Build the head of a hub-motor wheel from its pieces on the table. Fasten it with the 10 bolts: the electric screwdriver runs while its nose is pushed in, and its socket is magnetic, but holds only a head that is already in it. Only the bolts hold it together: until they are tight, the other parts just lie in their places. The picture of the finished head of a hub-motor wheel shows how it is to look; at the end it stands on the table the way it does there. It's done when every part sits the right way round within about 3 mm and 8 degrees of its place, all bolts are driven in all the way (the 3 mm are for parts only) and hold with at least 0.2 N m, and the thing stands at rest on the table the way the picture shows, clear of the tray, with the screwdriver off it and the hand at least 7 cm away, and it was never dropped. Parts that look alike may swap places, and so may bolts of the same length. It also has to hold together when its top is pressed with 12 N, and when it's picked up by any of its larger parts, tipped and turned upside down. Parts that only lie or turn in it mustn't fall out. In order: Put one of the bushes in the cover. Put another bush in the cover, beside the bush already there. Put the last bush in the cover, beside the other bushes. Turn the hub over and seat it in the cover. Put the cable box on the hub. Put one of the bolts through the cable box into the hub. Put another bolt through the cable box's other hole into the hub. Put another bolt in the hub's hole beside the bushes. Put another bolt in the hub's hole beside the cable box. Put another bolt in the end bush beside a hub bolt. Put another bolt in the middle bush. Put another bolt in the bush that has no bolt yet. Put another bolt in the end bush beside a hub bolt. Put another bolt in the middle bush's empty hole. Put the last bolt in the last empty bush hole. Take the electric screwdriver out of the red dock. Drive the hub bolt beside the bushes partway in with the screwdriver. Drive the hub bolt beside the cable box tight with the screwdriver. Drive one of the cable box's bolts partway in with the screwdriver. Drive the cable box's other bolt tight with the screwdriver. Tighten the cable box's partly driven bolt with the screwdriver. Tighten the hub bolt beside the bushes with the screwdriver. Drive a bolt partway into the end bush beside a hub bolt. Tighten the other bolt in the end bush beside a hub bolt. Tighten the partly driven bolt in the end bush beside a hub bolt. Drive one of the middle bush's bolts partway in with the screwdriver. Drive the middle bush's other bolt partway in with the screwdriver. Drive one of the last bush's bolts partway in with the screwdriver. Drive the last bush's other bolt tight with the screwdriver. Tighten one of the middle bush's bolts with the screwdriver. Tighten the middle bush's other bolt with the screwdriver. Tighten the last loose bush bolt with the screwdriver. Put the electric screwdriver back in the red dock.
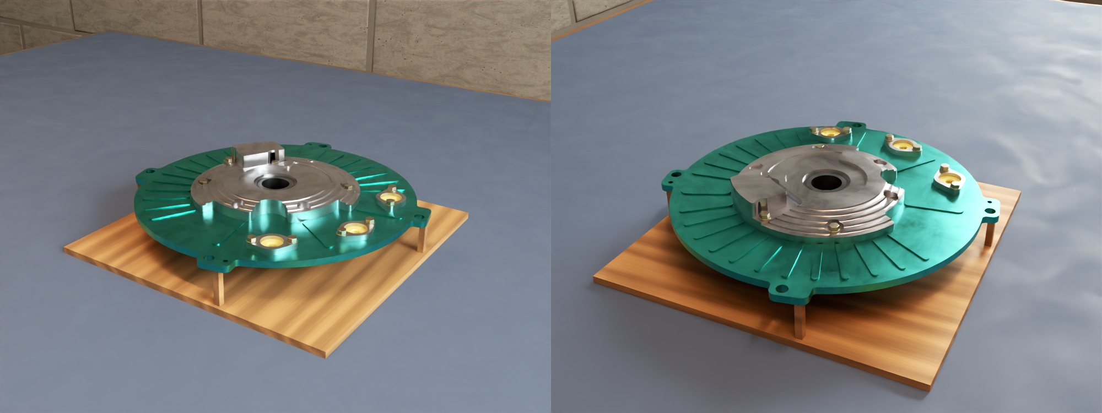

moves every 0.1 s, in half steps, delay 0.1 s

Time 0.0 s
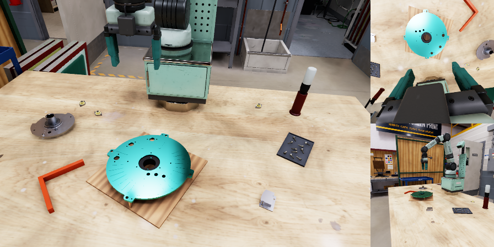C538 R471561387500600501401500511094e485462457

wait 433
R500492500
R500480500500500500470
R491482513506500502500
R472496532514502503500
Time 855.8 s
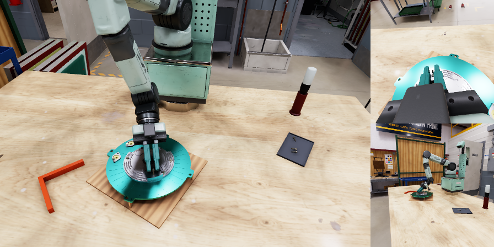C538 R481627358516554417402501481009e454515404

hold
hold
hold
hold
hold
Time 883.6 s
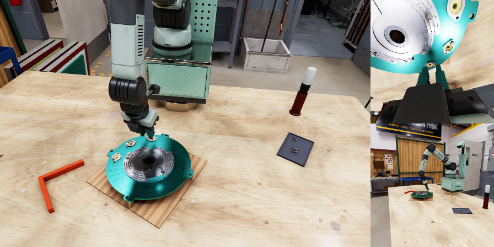C538 R474625398510594534407497535026e473497408

R574438500493490516500
R584448497491490517500
R590462497487488517500
R598480496485486517500
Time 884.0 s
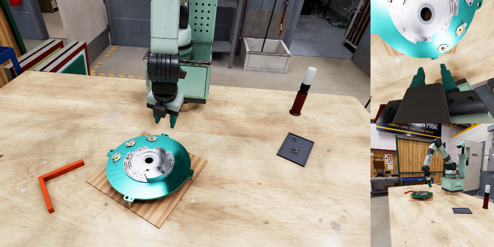C538 R490613397496596528405488529040e491485417

R600494498485486515500
R604500496481486511500
R604502496481486509500
R604500498480486507500
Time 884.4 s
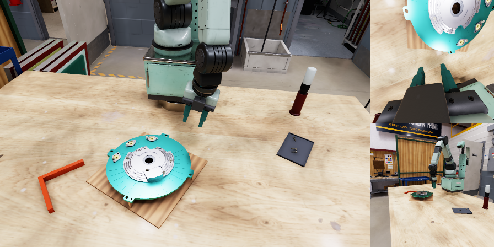C538 R512612396483598514404480521040e512482424

R604498500480488505500
R602498504480488501500
R605498506480486499500
R607496510482488497500
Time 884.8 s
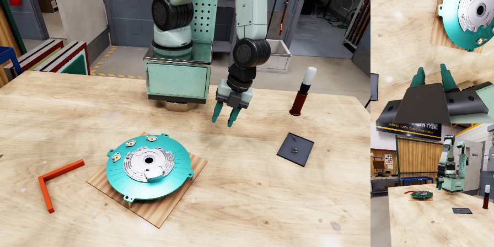C538 R535612396479598497403480514040e529483434

R609494512482488497500
R607496516484488495500
R603500518486488493500
R605506520486488493500
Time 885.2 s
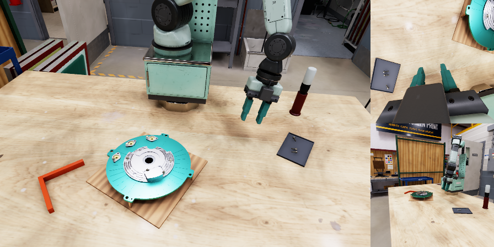C538 R558611399483597483402484508040e542485445

R603516522486488493500
R600528526487488491500
R594540526489490491500
R592548531491490490500
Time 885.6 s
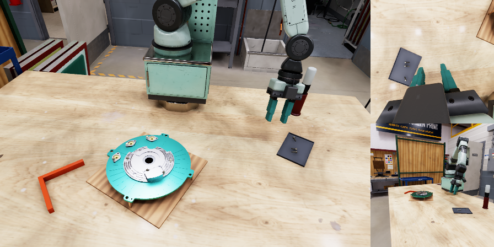C538 R581615404490595472401490500040e554491455

R584550533491490490500
R576550530493492490500
R568548524494492492500
R557544519496494494500
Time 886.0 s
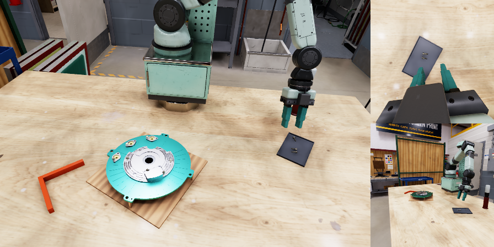C538 R598626410498594466400496494040e566502462

R547540517496494494500
R533534512498496494500
R523530509498498496500
R510522505
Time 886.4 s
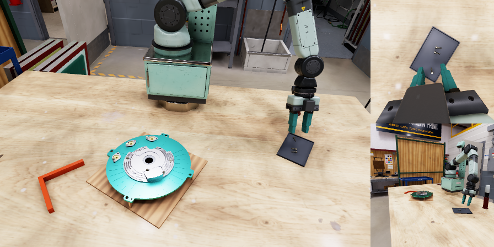C538 R608635413503593463400499491040e572512467

R504516504
hold
R500502500
hold
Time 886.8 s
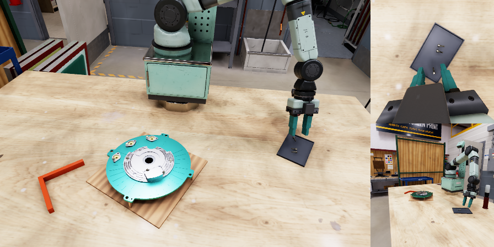C538 R609637414503593463400500491040e574515468

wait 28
R500502500500498500473
R500506500
R498510502
R500510502
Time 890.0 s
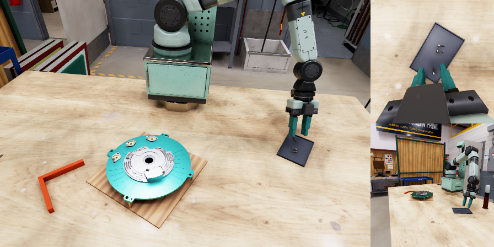C538 R609638414503593463401500490030e574516467

R500510500
R500510500
R500512500
R500512500
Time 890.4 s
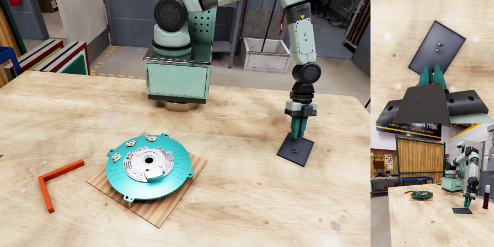C538 R609641414503593463401500490013e574518468

R500510500
R500508500
R500506500
R500506500
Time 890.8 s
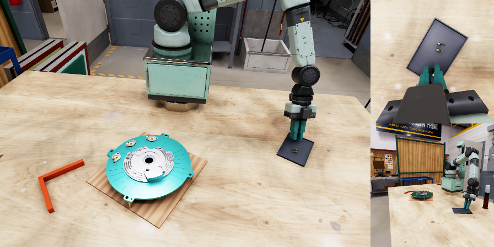C538 R608643414503593463401500490013e575519467

R500504500
R500504502
R500504502
R500504500
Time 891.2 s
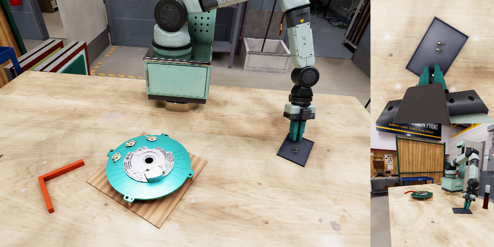C538 R608644414503593463401500490013e575520468

R500506498
R500506500
R500500500
hold
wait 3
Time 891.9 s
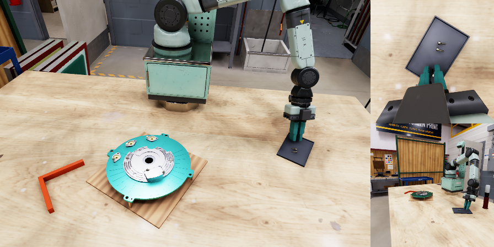C538 R609644414503593463401500490013e576521468

hold
hold
hold
hold
hold
hold
hold
hold
hold
hold
hold
hold
hold
hold
R500500500500500500487
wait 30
R500496500
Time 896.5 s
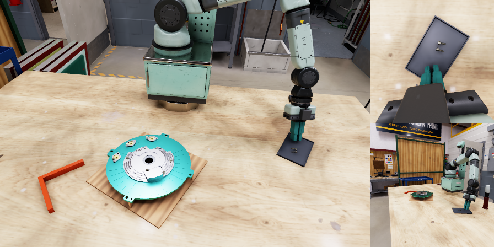C538 R609644414503593463401500490008e576521468

R500484500
R490472495502500500500
R463468484510498501500
R436472474516498503500
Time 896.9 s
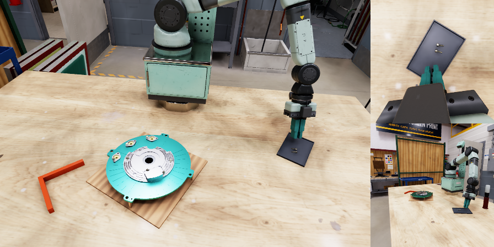C538 R607640413504593464401500489008e574518467

R416476467522500503500
R406482464524500503500
R402486464522498503500
R404488462520498503500
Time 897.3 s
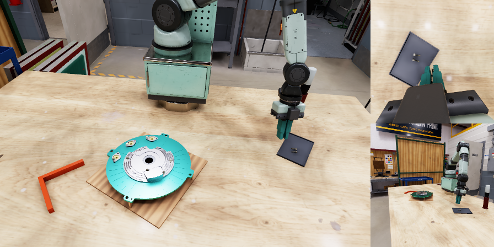C538 R588635406502598479401500488008e563506447

R407488459516498503500
R409490457512498501500
R405490456508498502500
R403488454
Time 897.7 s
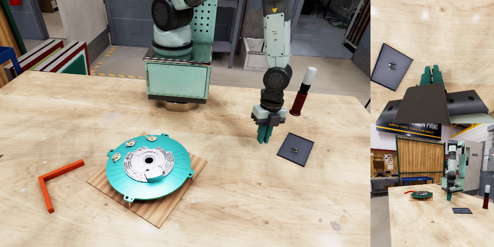C538 R568633398501600490401500487008e546500428

R407484455
R405482456500498500500
R405484458
R403486458500498502500
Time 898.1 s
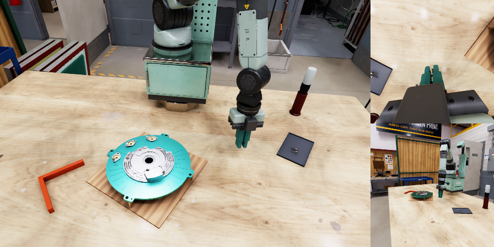C538 R547629388502600491401500485008e530496419

R405488458
R405490458498498500500
R405490460
R403488460496498500500
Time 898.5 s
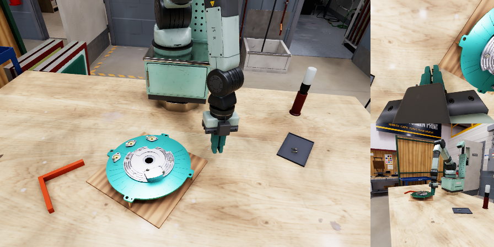C538 R526627379502600491401500484008e512493413

R401488456490498499500
R401488454486498497500
R405484456484498497500
R409484455480498497500
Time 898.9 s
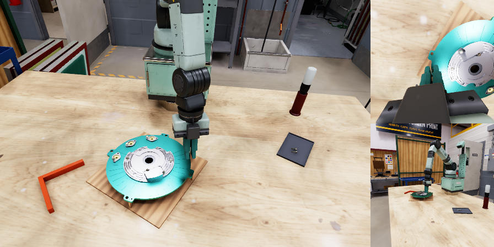C538 R504624370503599483402500482008e495491411

R419488457480500497500
R428492460482500497500
R438496466484498497500
R452504473486498497500
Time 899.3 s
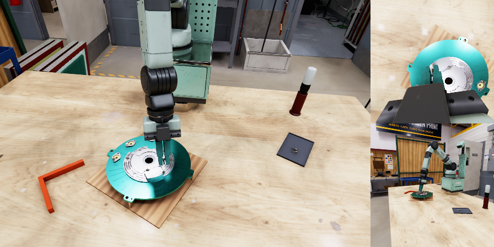C538 R487622361506595470402500481008e482491412

R469518482492500498500
R481524491496500500500
R494520496
R500514500
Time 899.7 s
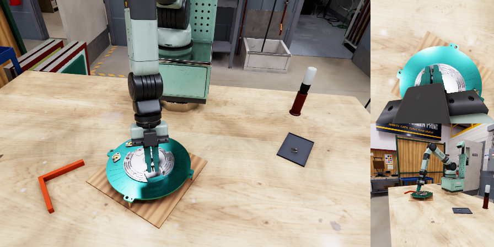C538 R481625358507593464402500481008e476494410

hold
R500502500
hold
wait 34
R502502500500502498500
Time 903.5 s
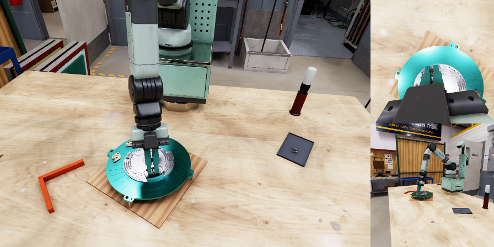C538 R481627358507593464402500481008e477496408

R502504502
R500506502
R498506500
R500504500
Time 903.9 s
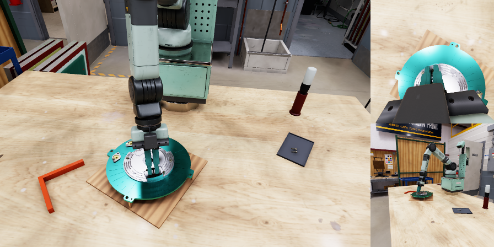C538 R481628358507593464402501482008e477496408

R500504500
R500504500
R500504500
R500504500
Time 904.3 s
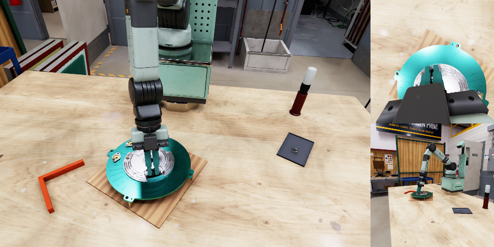C538 R481629358508593464402501482008e477497407

R500504500
R500500500
hold
hold
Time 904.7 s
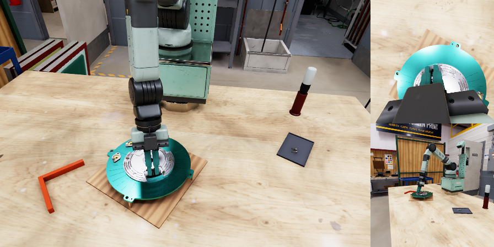C538 R481629358508593464402501482008e477497407

hold
hold
hold
hold
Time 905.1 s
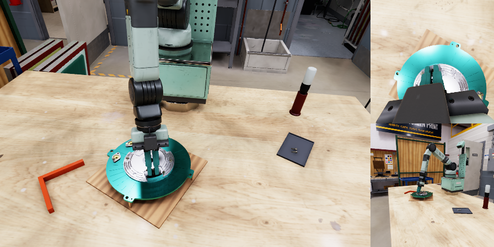C538 R481629358507593464402501482008e477497407

hold
hold
hold
hold
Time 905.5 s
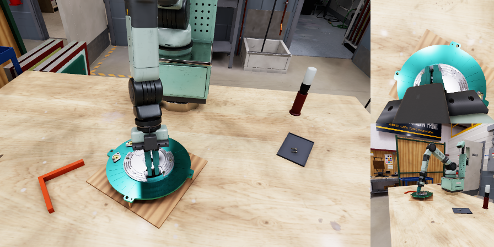C538 R481629358507593464402501482008e477497407

hold
hold
hold
hold
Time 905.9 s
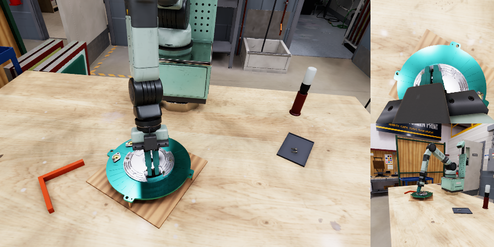C538 R481629358507593464402501482008e477497407

hold
hold
hold
hold
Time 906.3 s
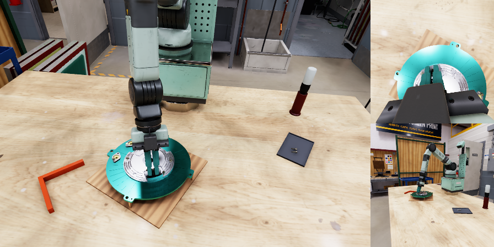C538 R481629358508593464402501482008e477497407

R500500500500500500514
R500500500498500500504
hold
hold
